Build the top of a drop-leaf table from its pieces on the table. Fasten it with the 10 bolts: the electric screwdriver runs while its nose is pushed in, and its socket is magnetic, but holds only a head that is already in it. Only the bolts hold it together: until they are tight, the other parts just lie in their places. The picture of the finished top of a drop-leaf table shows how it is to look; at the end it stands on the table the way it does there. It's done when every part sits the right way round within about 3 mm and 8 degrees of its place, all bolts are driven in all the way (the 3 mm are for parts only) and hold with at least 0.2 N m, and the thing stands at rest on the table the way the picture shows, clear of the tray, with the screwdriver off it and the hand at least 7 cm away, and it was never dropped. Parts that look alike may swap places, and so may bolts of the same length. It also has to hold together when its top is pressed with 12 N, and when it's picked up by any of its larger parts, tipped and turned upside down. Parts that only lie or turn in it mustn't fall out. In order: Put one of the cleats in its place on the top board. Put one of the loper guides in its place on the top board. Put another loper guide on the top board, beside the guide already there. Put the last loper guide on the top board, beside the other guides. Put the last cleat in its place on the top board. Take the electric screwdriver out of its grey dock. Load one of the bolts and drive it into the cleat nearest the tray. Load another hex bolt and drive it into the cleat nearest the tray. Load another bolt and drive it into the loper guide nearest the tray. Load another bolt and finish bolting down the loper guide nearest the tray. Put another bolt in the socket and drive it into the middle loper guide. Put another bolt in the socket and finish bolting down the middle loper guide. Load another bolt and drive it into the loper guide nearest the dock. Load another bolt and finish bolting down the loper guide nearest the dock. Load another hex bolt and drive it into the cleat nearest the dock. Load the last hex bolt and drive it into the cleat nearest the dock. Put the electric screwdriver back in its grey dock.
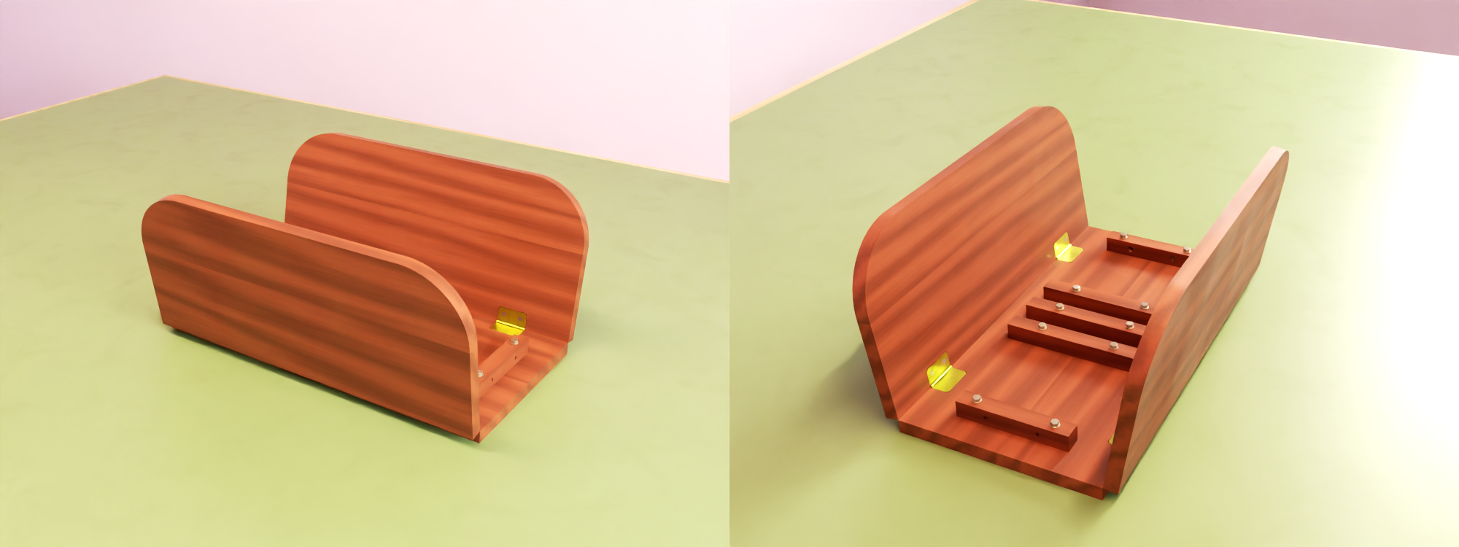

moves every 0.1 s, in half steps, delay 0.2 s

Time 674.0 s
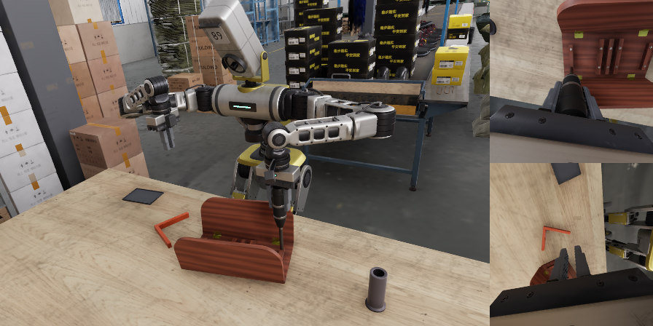C526 R422607517500600500551500586014e378580568 L511632447499600498414500551037e582580464

hold
hold
L503510501
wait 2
L502512504
hold
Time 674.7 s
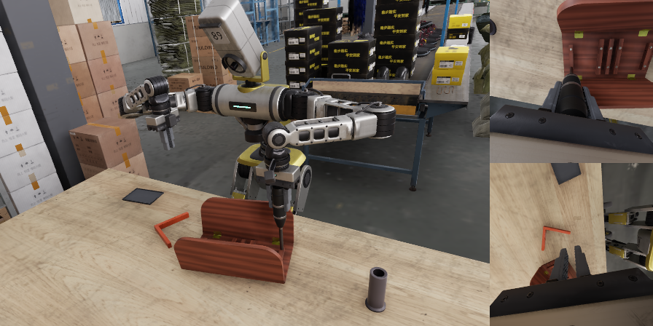C526 R422607517500600500551500586014e378580568 L511632447499600498414500551037e582580464

hold
hold
L503510501
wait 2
L502512504
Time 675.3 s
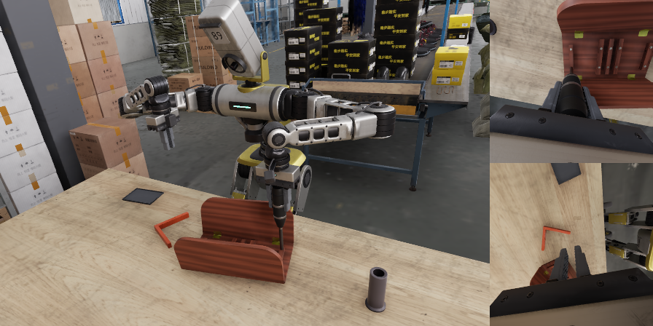C526 R422607517500600500551500586014e378580568 L511632447499600498414500551037e582580464

hold
hold
L503512501
hold
L503510501
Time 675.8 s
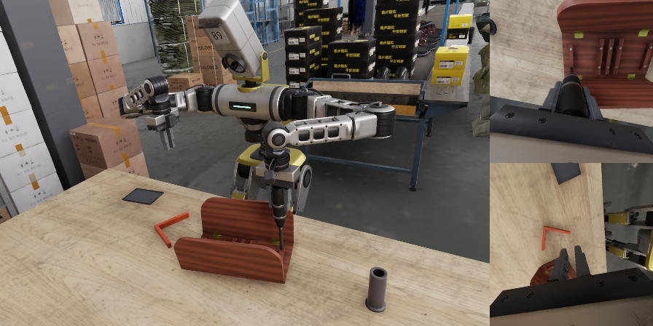C526 R422607517500600500551500586014e378580568 L511632447499600498414501551037e582580464

hold
hold
L502512504
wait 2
L503510501
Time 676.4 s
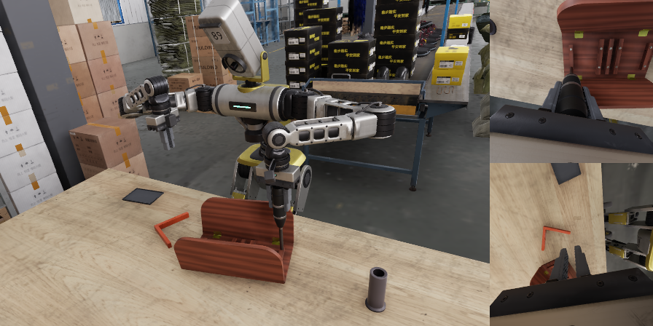C526 R422607517500600500551500586014e378580568 L511632447499600498414500551037e582580464

hold
hold
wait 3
Le490602497
Re500500500
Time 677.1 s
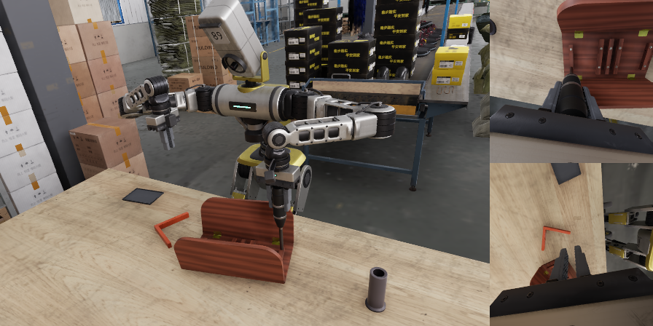C526 R422607517500600500551500586014e378580568 L511632447499600498414500551037e582580464

Le497566503
hold
hold
hold
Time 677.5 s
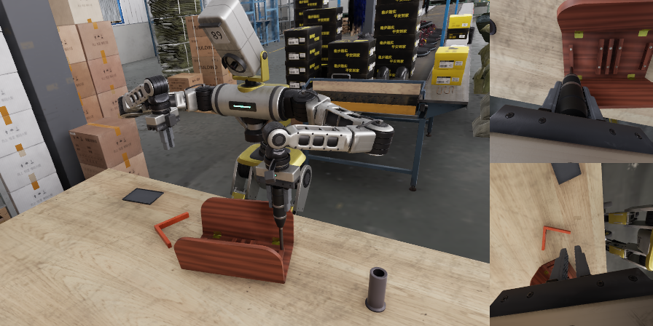C526 R422607517500600500551500586014e378579568 L511632447499600499414500551037e580592463

hold
hold
hold
hold
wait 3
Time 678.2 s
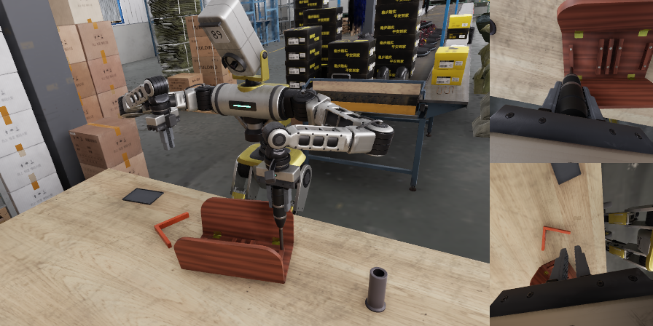C526 R422607517500600500551500586014e378579568 L511632447499600498414500551037e580592463

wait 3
L502508504
L502498504
L503484503
L503470501
L503452501
L503434497
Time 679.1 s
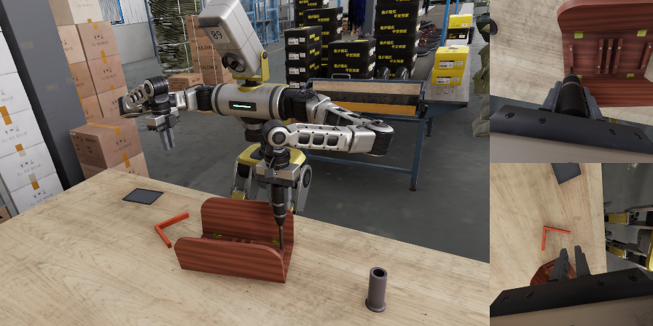C526 R422607517500600500551500586014e378579568 L511630448500600499414500551037e580592463

L510422492e498458496
Re501504497 L516416485e504442500
L520414481e506440504
Re500504500 L523416478e505444507
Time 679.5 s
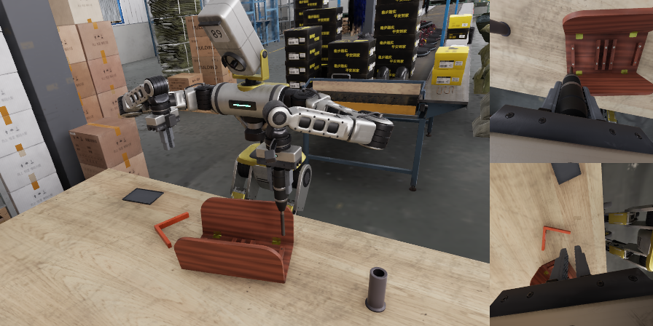C526 R422607517500600500551500586014e378579568 L513615446500600499414500552037e579587462

L521420478e504446509
Re501506497 L516436485e499458509
L509452490
L504472494e498484505
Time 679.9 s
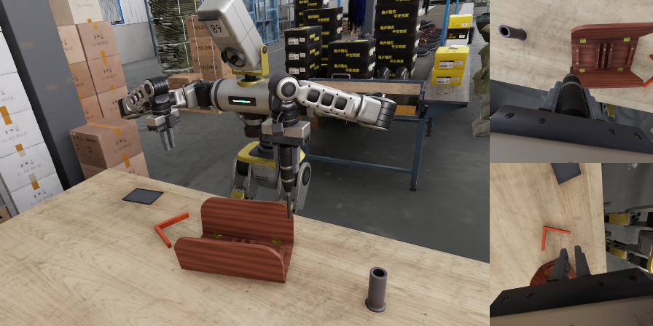C526 R422608517500600500551500586014e378581567 L518598442500600500414500551037e580574463

L501490497
hold
hold
hold
